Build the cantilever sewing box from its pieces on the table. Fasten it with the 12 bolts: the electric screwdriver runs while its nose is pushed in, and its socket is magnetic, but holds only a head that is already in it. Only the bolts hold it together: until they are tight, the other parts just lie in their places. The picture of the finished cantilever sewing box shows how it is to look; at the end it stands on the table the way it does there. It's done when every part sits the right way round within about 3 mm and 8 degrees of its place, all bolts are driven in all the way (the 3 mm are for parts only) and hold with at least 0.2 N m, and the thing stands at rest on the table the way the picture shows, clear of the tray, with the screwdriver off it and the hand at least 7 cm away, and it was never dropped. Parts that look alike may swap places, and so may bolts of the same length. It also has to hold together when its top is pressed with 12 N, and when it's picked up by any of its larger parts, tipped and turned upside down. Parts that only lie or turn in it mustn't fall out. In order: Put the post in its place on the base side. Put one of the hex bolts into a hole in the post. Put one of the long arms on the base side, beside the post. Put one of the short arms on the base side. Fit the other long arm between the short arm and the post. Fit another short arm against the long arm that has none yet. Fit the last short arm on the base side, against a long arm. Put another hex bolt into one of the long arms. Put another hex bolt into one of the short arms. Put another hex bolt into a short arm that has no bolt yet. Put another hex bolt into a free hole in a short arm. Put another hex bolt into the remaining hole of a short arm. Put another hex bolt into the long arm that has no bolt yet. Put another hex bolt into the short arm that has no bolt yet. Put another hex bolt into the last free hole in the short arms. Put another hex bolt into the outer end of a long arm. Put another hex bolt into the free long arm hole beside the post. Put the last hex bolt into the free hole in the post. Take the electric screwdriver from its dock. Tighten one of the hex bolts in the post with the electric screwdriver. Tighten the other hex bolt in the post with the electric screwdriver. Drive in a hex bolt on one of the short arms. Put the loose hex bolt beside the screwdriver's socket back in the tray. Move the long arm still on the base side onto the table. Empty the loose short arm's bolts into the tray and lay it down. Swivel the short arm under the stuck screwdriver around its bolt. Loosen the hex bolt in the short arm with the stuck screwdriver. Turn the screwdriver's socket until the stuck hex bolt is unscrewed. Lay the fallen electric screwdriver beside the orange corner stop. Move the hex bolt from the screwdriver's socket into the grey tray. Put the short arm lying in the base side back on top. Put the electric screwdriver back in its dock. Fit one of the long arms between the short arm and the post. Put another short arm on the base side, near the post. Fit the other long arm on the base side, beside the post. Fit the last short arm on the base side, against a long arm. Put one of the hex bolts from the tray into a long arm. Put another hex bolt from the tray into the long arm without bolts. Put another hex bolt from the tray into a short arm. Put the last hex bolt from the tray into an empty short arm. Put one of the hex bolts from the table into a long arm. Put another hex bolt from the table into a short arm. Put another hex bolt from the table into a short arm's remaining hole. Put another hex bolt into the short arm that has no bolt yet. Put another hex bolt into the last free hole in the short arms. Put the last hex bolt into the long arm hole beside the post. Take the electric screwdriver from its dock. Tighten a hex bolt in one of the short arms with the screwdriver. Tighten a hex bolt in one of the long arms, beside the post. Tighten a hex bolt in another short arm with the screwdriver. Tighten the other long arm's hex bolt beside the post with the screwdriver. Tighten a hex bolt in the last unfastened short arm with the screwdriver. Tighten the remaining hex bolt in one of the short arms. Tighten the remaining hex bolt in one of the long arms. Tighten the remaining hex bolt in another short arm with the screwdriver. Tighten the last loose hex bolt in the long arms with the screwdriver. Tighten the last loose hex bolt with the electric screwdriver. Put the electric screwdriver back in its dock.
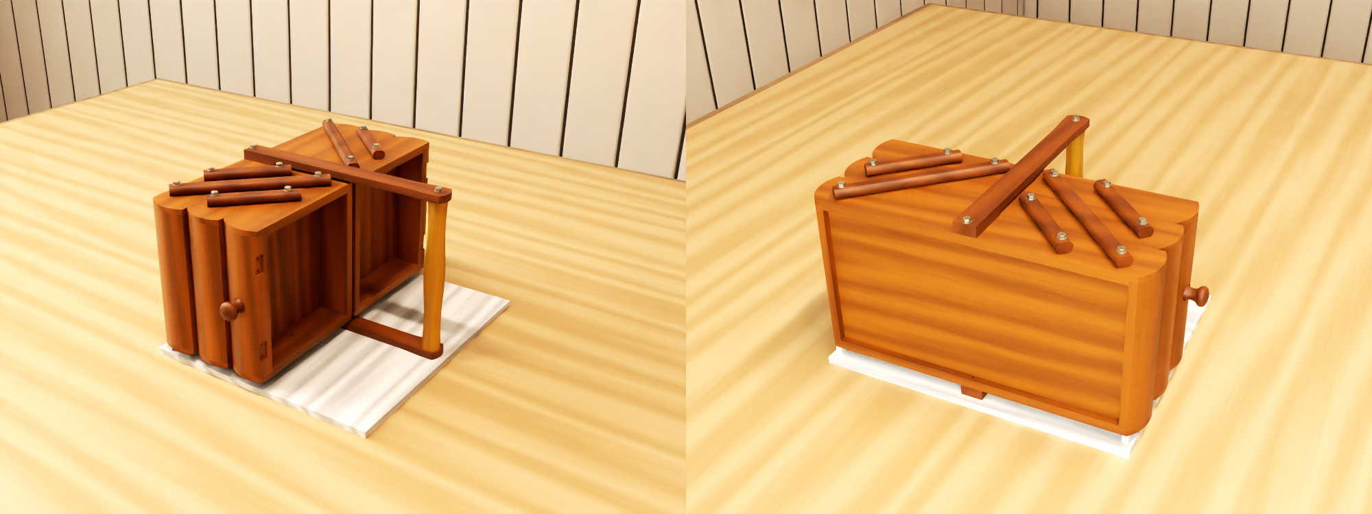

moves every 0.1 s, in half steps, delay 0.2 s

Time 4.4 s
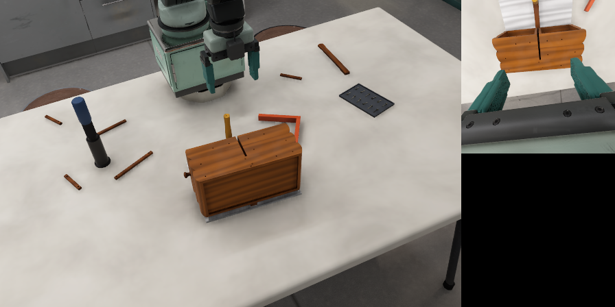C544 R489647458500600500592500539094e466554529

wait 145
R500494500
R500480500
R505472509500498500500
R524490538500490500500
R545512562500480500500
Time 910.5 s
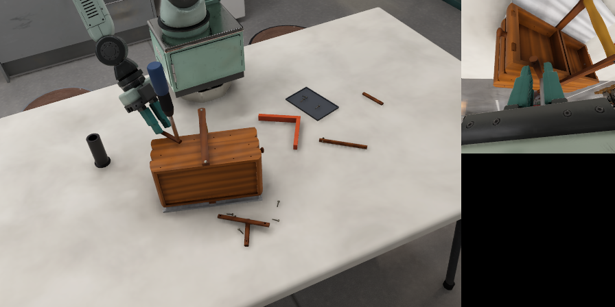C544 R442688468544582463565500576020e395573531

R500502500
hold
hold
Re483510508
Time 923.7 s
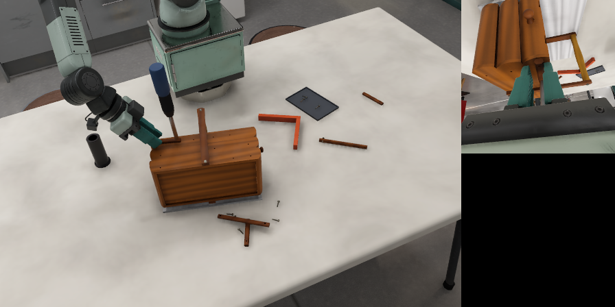C544 R439689459557582506489500599020e392588516

hold
hold
hold
Re493506504
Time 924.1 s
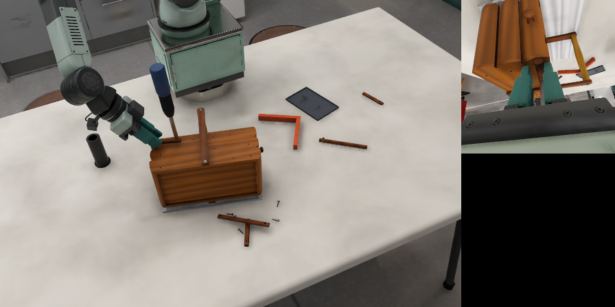C544 R439689459557582506490500599020e392588516

hold
hold
hold
hold
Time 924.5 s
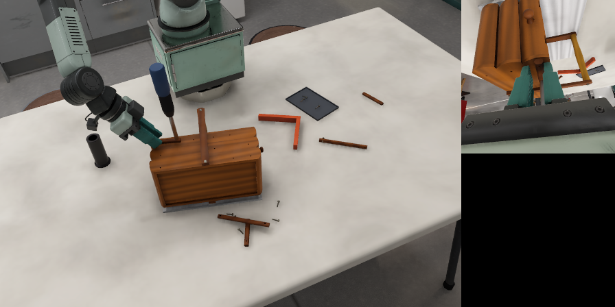C544 R439689459557582506490500599020e391589517

hold
hold
hold
R500500497500494500500
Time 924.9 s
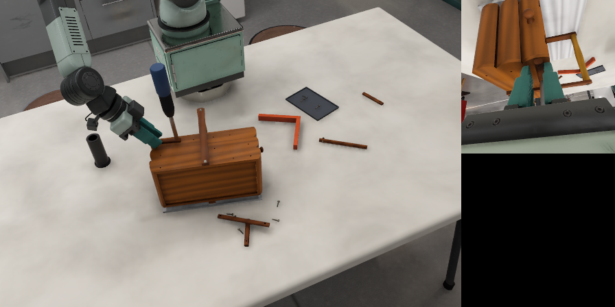C544 R439689459557582506490500599020e391589517

R499500493500488500500
R499502490500484500500
R500502492500482500500
R502500493500482500500
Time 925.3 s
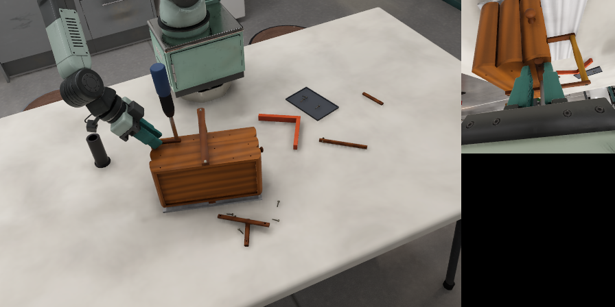C544 R438689459557582510484500599020e392590515

R502500493500482500500
R502500493500482500500
R504500493500482500500
R504500493500482500500
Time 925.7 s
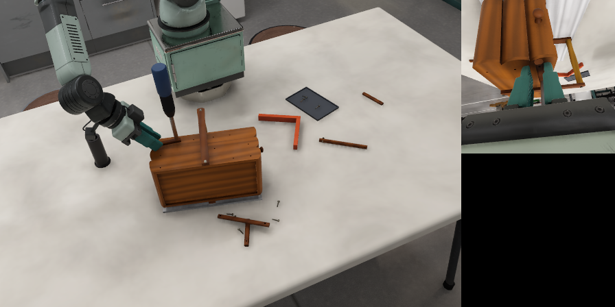C544 R439689457555582518470500595020e394593511

R503500492500482500500
R502500496500486500500
hold
hold
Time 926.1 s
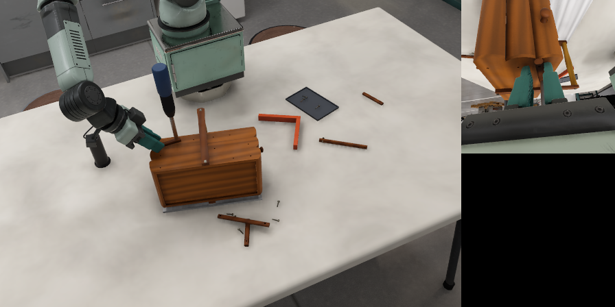C544 R439689455552582525457500590020e396596507

hold
hold
hold
hold
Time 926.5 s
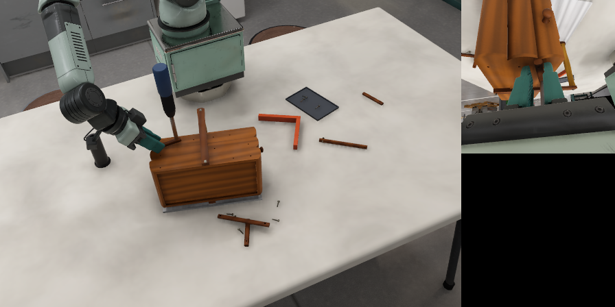C544 R439689455552582526456500590020e396596507

hold
hold
hold
hold
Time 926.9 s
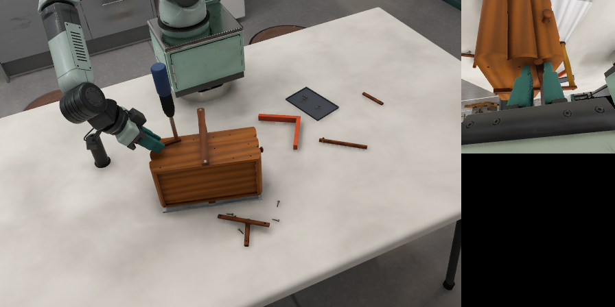C544 R439689455552582525456500590020e396596507

hold
hold
hold
hold
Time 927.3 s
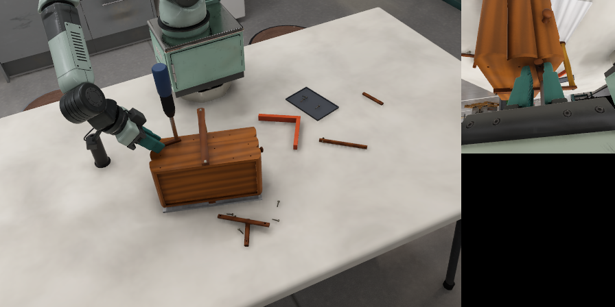C544 R439689455552582525456500590020e396596507

R501500499500498500500
R502500496499490499500
R503500494499484499500
R504500493500484500500
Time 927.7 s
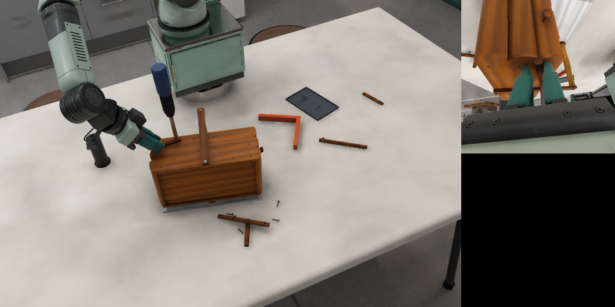C544 R440689455551582526455500589020e396597506

R504500493500484500500
R504500496500484500500
R504500496500484500500
R506500495500484500500
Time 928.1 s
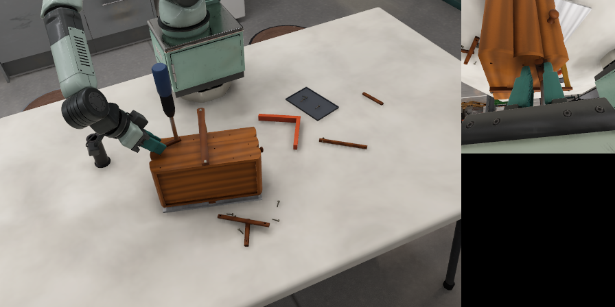C544 R440689454548582532444500583020e398599503

R503500494500484500500
R503500494500484500500
R506500495500484500500
R506500495500484500500
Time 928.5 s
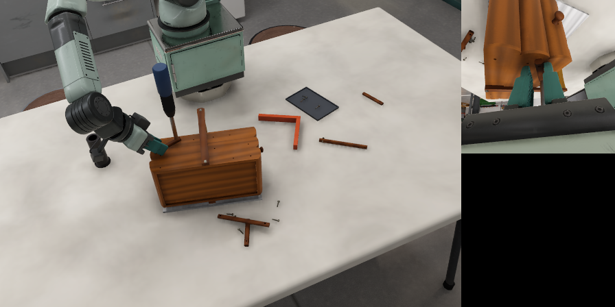C544 R441689453544581538434500575020e401601500

R504500496499484501500
R504500496499484501500
R504500496500486500500
R504500499501492499500
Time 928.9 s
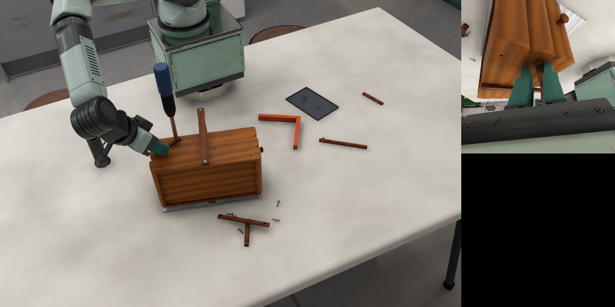C544 R442689452538582543425500566020e404603497

hold
hold
hold
hold
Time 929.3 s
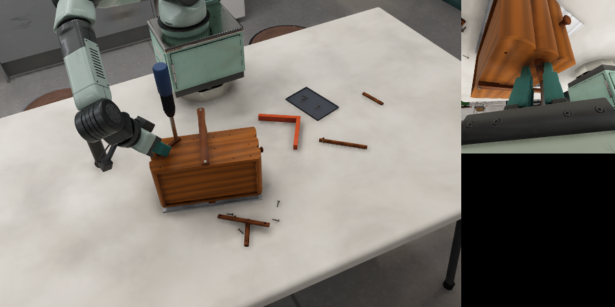C544 R443689452536582545422500562020e405604496

hold
hold
hold
Re516486496
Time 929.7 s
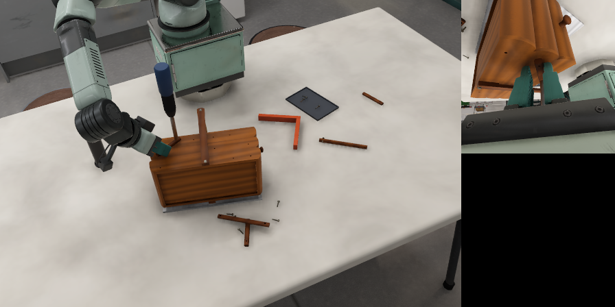C544 R443689452536582545422500563020e405604496

hold
hold
hold
hold
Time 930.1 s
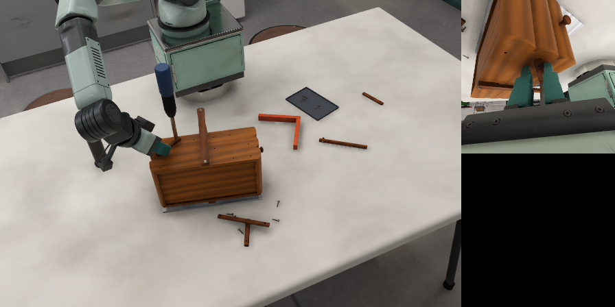C544 R443689452537582545422500563020e407602496

hold
hold
hold
hold
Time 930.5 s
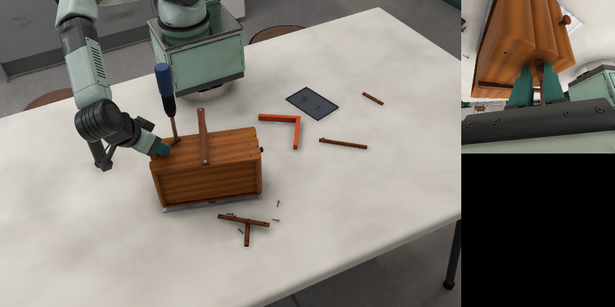C544 R443689452537582545422500563020e407602496

hold
hold
hold
hold
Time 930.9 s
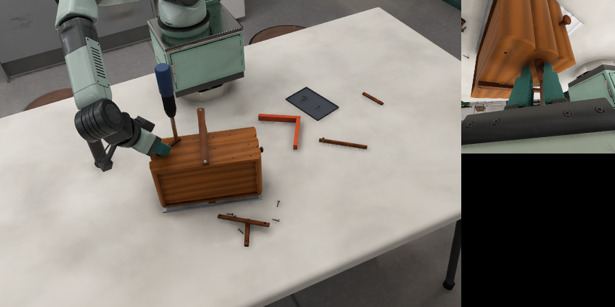C544 R443689452537582545422500563020e407602496

hold
hold
hold
hold
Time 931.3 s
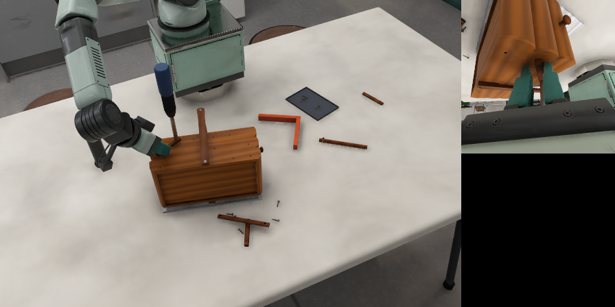C544 R443689452537582545422500563020e407602496

hold
hold
hold
hold
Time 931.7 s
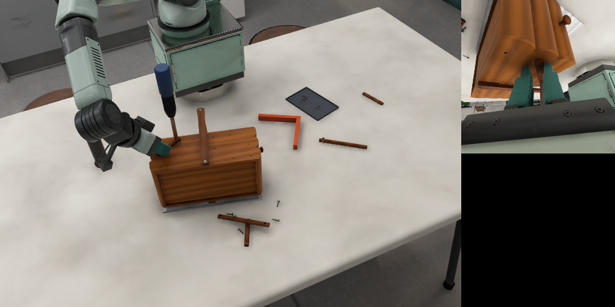C544 R443689452537582545422500563020e407602496

hold
hold
hold
hold
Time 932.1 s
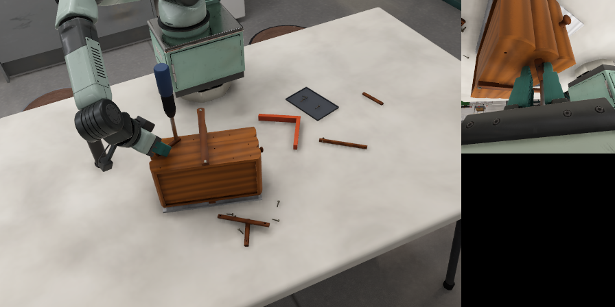C544 R443689452537582545422500563020e407602496

hold
hold
hold
hold
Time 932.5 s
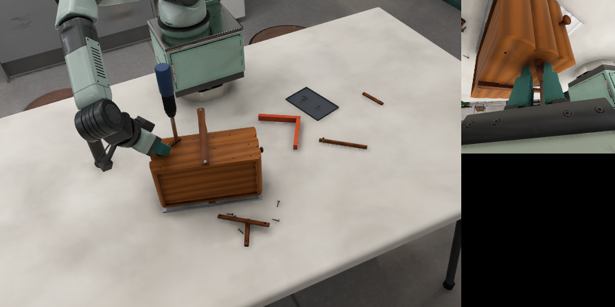C544 R443689452537582545422500563020e407602496

hold
hold
hold
hold
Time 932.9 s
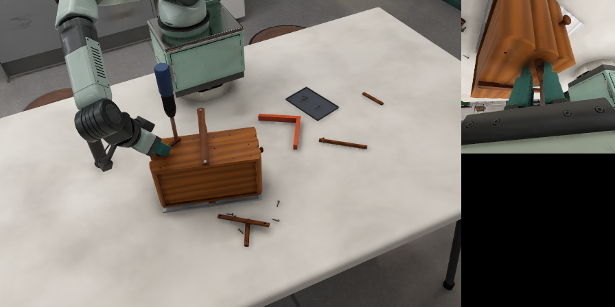C544 R443689452537582545422500563020e407602496

hold
hold
hold
hold
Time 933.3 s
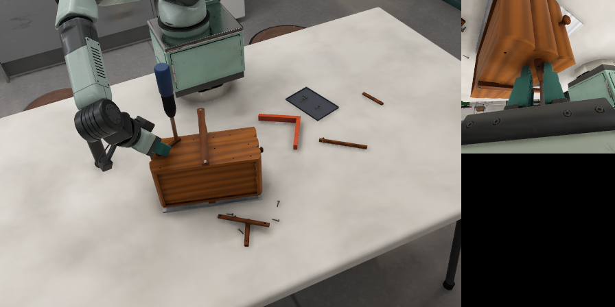C544 R443689452536582545422500563020e407602496

hold
hold
hold
hold
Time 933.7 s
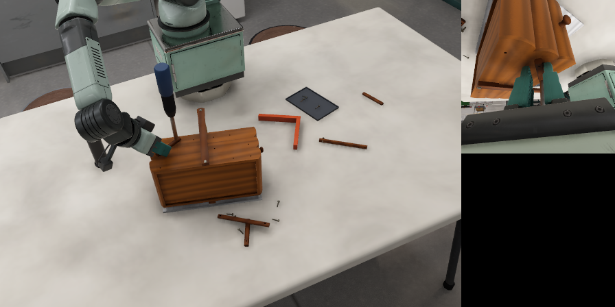C544 R443689452536582545422500563020e407602496

hold
R500500500500500500530
hold
hold
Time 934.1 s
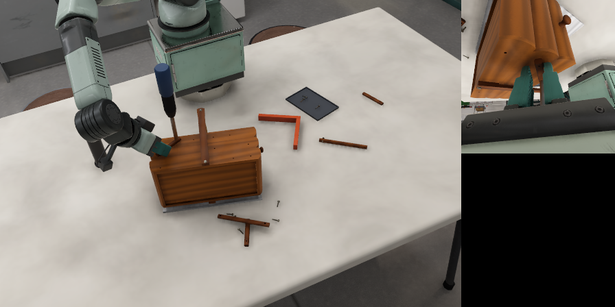C544 R443689452536582545422500563020e407602496

hold
hold
hold
hold
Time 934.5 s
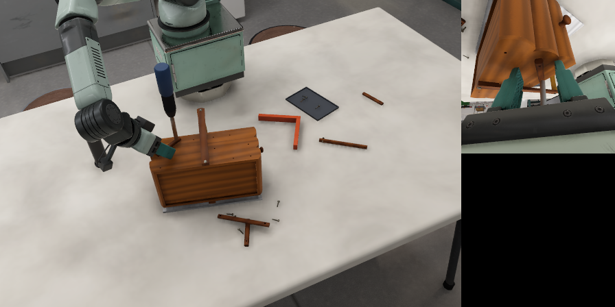C544 R443689452537582545422500563050e407602496

hold
hold
hold
hold
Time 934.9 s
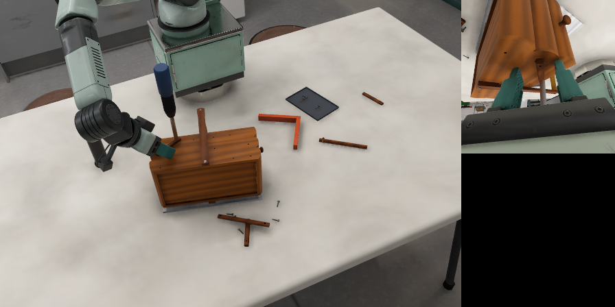C544 R443689452537582545422500563050e407602496

hold
hold
hold
hold
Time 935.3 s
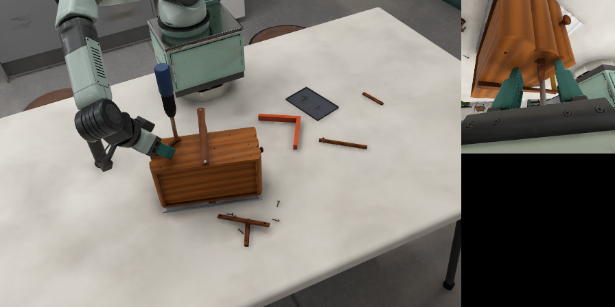C544 R443689452537582545422500563050e407602496

hold
hold
hold
hold
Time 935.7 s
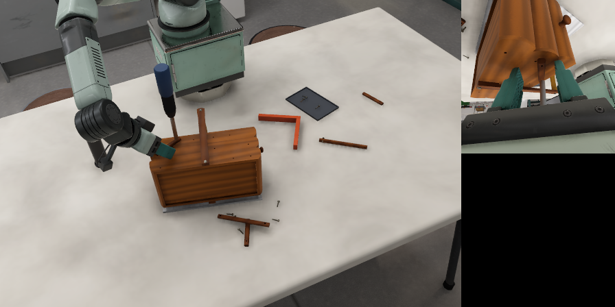C544 R443689452537582545422500563050e407602496

hold
hold
hold
hold
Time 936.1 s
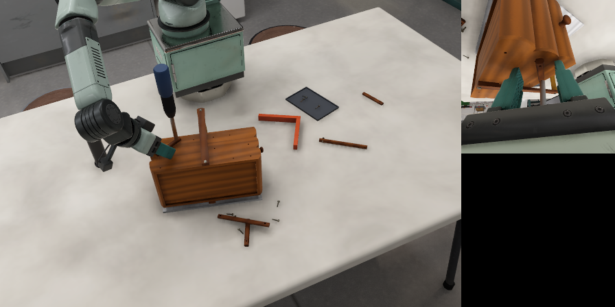C544 R443689452537582545422500563050e407602496

hold
hold
hold
hold
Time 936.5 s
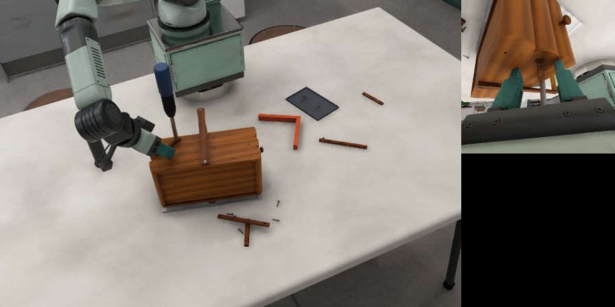C544 R443689452537582545422500563050e407602496

hold
hold
hold
hold
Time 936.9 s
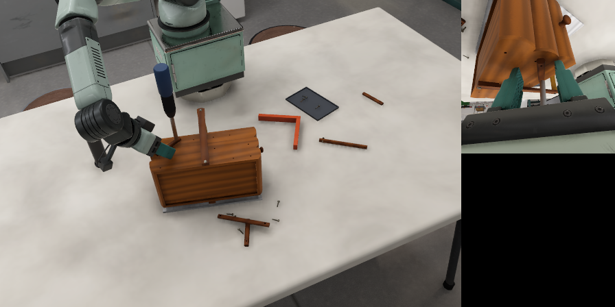C544 R443689452537582545422500563050e407602496

hold
hold
hold
hold
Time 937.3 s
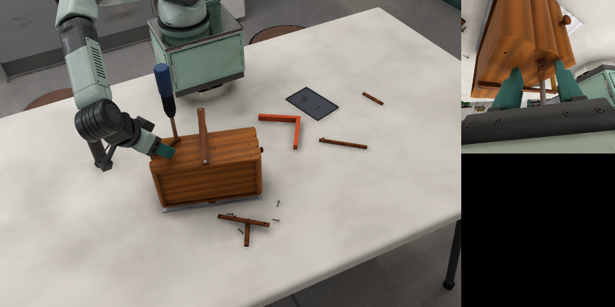C544 R443689452537582545422500563050e407602496

hold
hold
hold
hold
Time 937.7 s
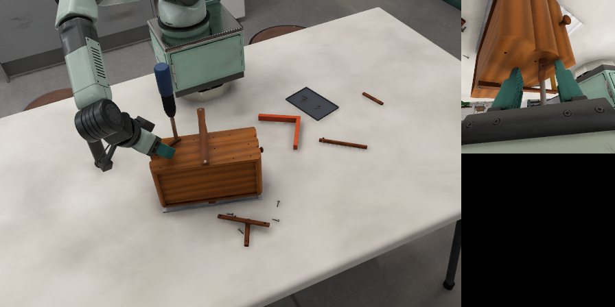C544 R443689452537582545422500563050e407602496

hold
hold
hold
hold
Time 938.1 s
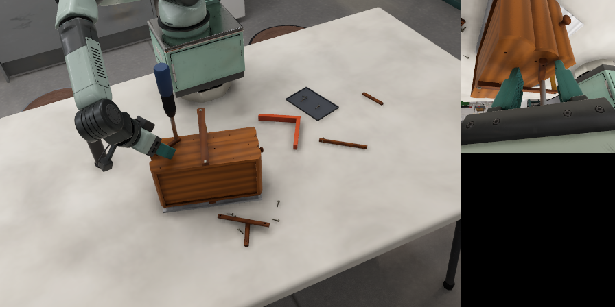C544 R443689452537582545422500563050e407602496

hold
hold
hold
hold
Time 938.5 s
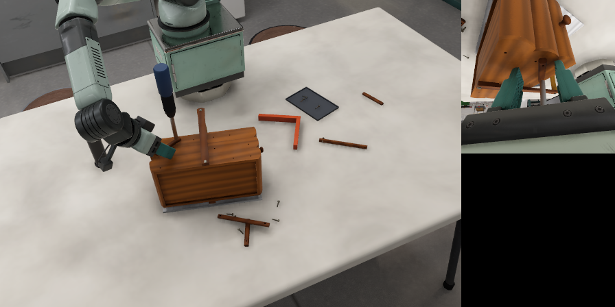C544 R443689452537582545422500563050e407602496

hold
hold
hold
hold
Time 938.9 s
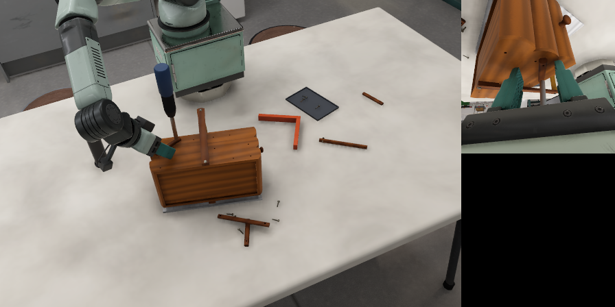C544 R443689452537582545422500563050e407602496

hold
hold
hold
hold
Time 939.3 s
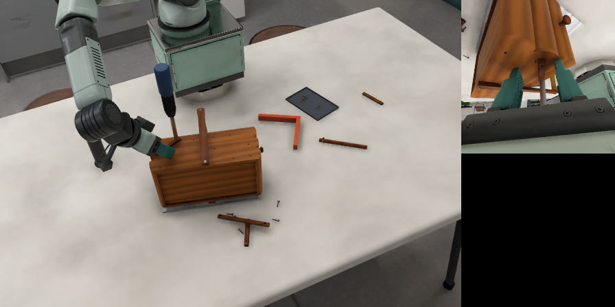C544 R443689452537582545422500563050e407602496

hold
hold
hold
hold
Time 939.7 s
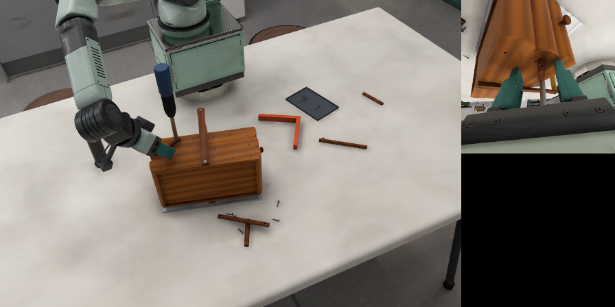C544 R443689452537582545422500563050e407602496

hold
hold
hold
hold
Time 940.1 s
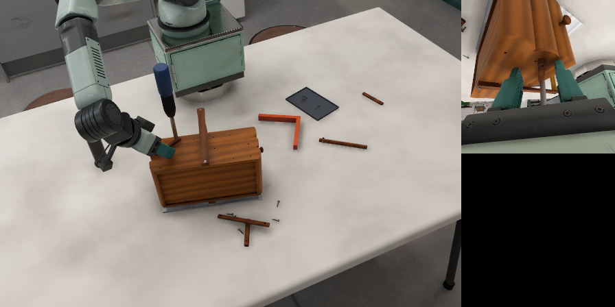C544 R443689452537582545422500563050e407602496

hold
hold
hold
hold
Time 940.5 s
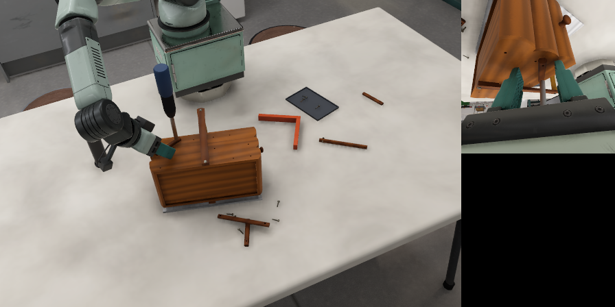C544 R443689452537582545422500563050e407602496

hold
hold
hold
hold
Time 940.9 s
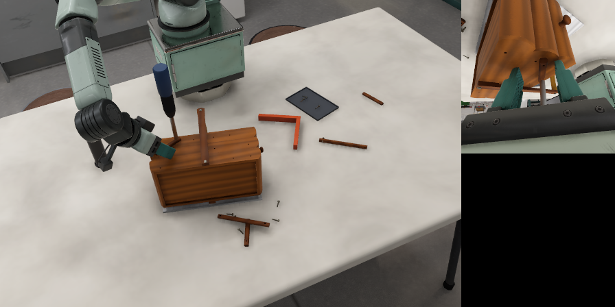C544 R443689452537582545422500563050e407602496

R500500500500502500474
R497500503500510500500
R494502505500516500500
R496502507500520500500
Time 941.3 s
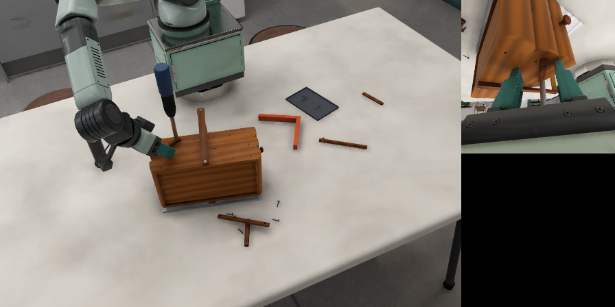C544 R443689452537582544423500564050e407602496

R497500506500520500500
R497500503
hold
hold
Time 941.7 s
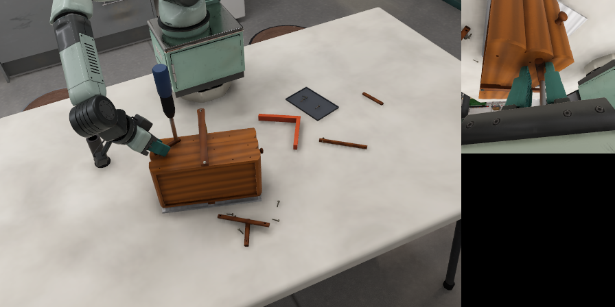C544 R442689453543582539433500574024e404600499

hold
hold
R500500500500500500495
hold
